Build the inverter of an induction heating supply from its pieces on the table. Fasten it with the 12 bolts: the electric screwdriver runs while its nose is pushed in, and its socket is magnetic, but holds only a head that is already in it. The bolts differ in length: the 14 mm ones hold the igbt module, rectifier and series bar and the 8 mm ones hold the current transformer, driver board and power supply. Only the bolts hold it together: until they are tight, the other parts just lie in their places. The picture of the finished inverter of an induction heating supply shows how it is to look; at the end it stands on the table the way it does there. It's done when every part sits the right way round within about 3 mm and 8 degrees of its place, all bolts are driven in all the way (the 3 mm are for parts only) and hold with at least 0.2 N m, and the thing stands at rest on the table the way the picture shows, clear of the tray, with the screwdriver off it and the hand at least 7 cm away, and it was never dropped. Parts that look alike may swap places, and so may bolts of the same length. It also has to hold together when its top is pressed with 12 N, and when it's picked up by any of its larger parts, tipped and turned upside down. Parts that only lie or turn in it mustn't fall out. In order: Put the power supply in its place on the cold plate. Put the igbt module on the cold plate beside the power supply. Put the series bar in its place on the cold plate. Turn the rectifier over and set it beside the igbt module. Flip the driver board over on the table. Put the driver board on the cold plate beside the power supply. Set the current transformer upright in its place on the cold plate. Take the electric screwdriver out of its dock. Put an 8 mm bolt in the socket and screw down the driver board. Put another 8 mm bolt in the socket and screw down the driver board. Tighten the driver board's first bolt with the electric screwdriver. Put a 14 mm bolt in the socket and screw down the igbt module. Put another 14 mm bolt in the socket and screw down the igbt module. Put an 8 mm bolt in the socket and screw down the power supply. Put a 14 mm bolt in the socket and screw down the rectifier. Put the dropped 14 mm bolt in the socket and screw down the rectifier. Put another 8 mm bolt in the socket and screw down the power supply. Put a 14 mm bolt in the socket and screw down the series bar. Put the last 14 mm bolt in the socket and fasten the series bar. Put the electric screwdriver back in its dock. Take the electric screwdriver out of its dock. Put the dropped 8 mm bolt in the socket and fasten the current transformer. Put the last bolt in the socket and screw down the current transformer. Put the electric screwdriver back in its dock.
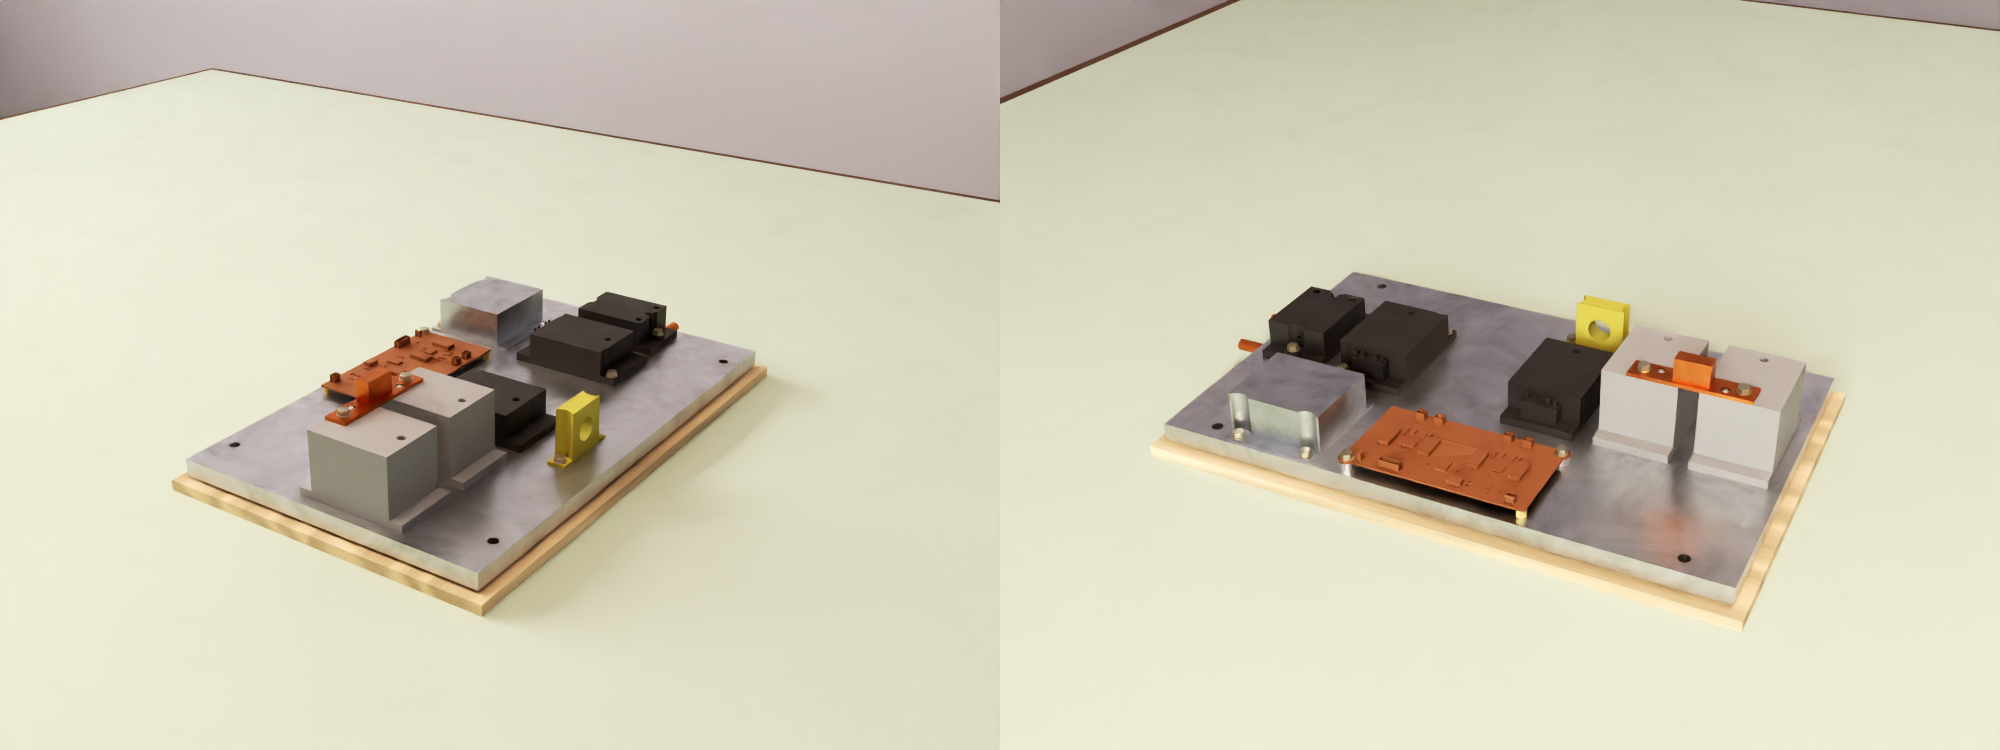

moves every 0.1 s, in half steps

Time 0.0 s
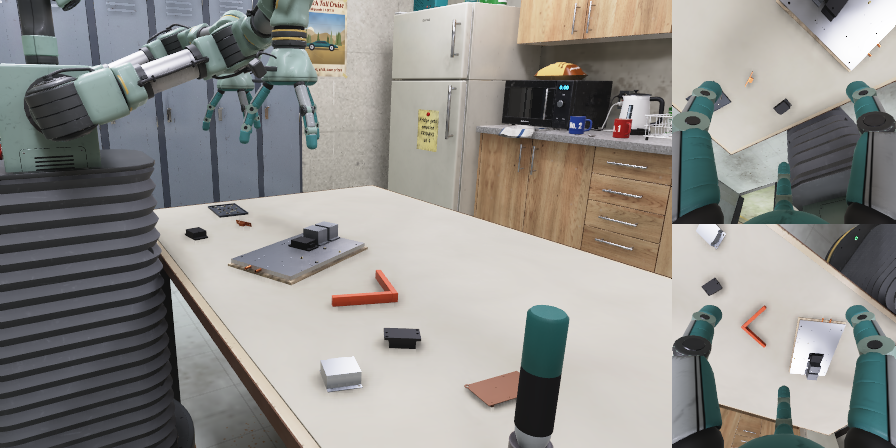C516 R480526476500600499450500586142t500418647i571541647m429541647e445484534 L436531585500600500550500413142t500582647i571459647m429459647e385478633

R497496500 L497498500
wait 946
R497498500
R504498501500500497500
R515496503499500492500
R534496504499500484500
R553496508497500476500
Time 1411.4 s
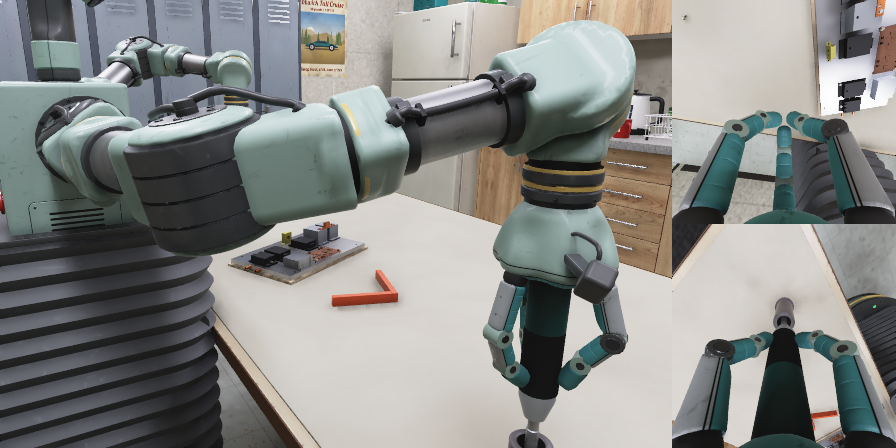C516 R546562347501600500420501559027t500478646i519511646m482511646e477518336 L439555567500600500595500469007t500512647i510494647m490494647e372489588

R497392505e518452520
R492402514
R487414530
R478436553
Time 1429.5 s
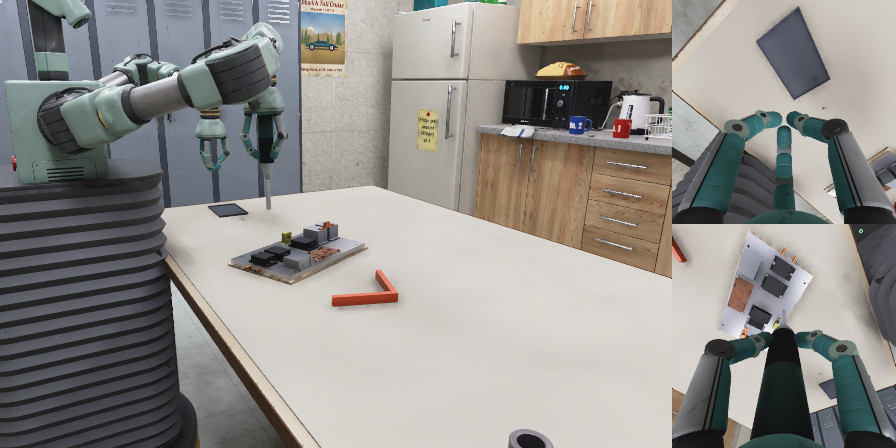C516 R460542544501600501419501559027t500477646i518511646m482510646e458498474 L404569646500600500587500549007t500512647i510494647m490494647e342495675

L561552458500400500500
Ri467478473 L561552458501400498500
L561552458501402498500
L560552456501402498500
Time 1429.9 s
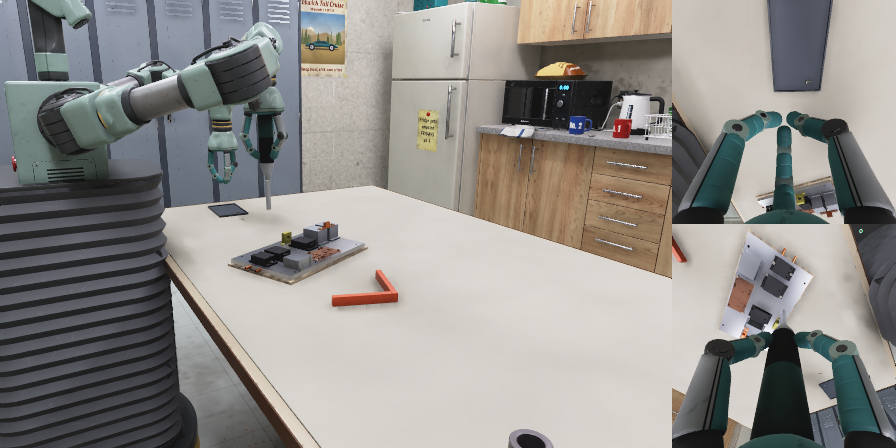C516 R460542544501600501419501559027t500477646i518511646m482510646e458499474 L413576640499600500555500584007t500512647i510494647m490494647e355501672

L560552459500402497500
L558554460500406497500
L555554463500410497500
L546556466500424500500
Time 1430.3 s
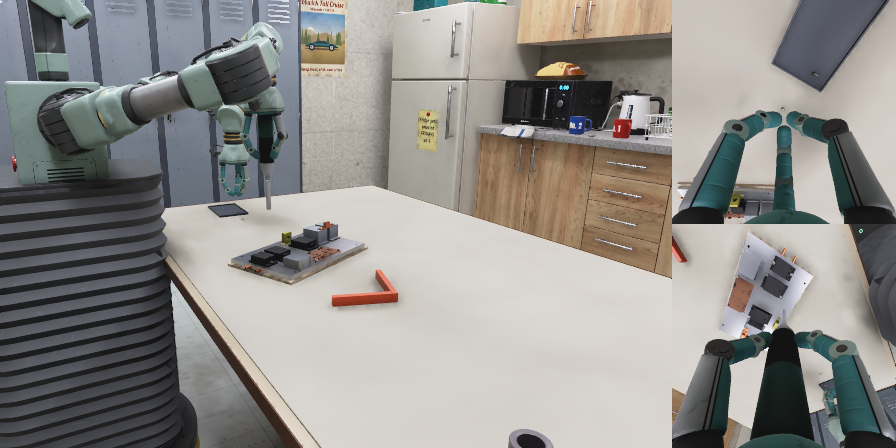C516 R460542544501600501419501559027t500477646i518511646m482510646e458499474 L424586633500600500500500600007t500512647i510494647m490494647e366509668

L537556475500438500500
L524552483500456500500
L515546489500470497500
L507534493
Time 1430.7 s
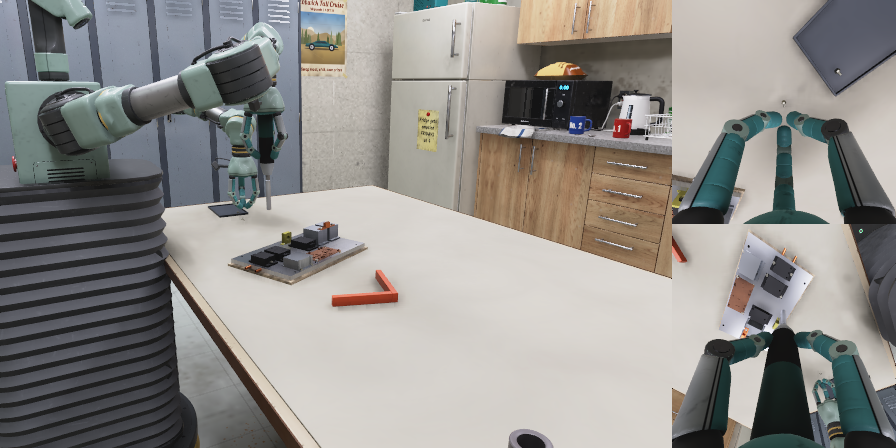C516 R460542543501600501419501559027t500477646i518511646m482510646e458499474 L429594630499600500472499596007t500512647i510494647m490494647e372516665

L501524496
L498514499500498500500
hold
hold
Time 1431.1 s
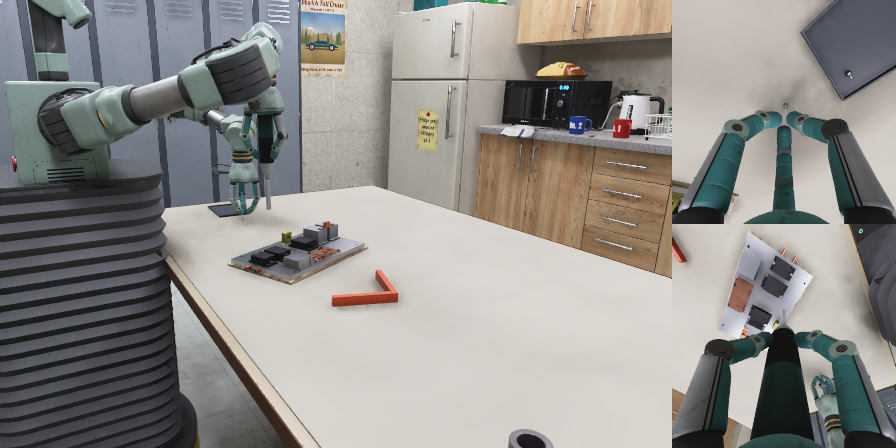C516 R460542543501600501419501559027t500477646i518511646m482510646e458499474 L430599629500600500468500595007t500512647i510494647m490494647e373519665

hold
Rt499531482
Rt499531482
Rt499531482
Rt499531482
Rt499531482
Rt499531482
Rt499531482
Rt499531482
Rt499531482
Rt499531482
Rt499531482
Rt499531482
Rt499531482
Rt499531482
Rt499531482
Rt499531482
Rt499531482
Rt499531482 L497502500
Rt499531482 L496508502
Rt499531482 L498516503
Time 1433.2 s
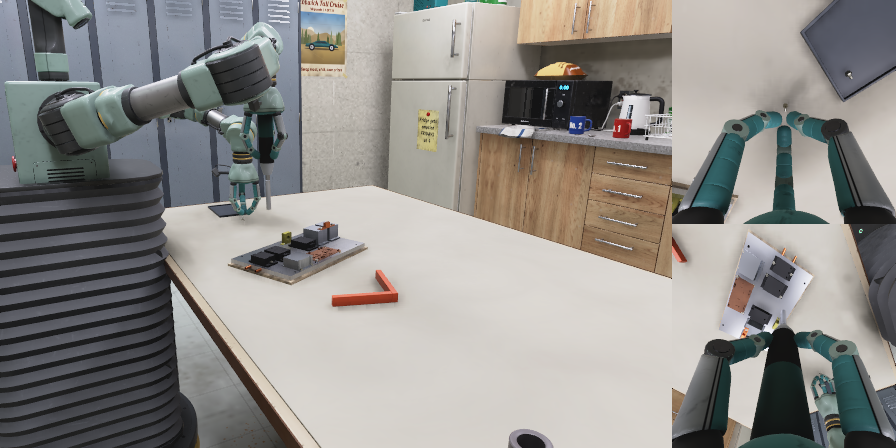C516 R460542543501600501419501559027t500477646i518511646m482510646e458499474 L430599629500600500468500595007t500512647i510494647m490494647e373519665

Rt499531482 L498520503
Rt499531482 L496522502
Rt499531482 L497520500
Rt499531482 L497516500
